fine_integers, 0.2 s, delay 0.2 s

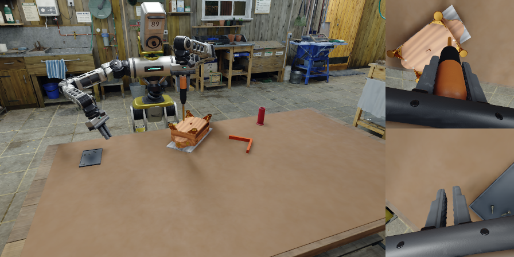R 439 -305 836, 12 38 -92, 79 -59 -15, 11. L 523 79 1077, 0 0 -100, 0 -100 0, 33. Base. Camera 1610 -195 1407, -86 25 -44, 29 96 0
43925,-30520,83607,-25326,-12245,-3972,1089,52291,7901,107686,31393,-2,-34,3324,0,0,0

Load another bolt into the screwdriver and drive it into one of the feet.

45311,-38021,82083,-28822,-11556,-484,1489,53166,9068,104760,31403,-8,40,43,6,0,0
